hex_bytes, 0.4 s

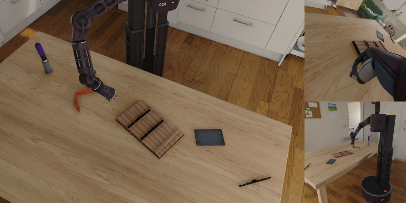R -167 1144 913, -4 99 13, 100 5 -8, 0, tips 16 34 90, 16 44 92, 5 38 53, -9 36 47, -19 35 43. Base. Camera 1208, 4 79 62, 100 -6 0

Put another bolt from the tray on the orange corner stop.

7E27338108798345B2FFF800800800800800800800800800800800800800800800800800800
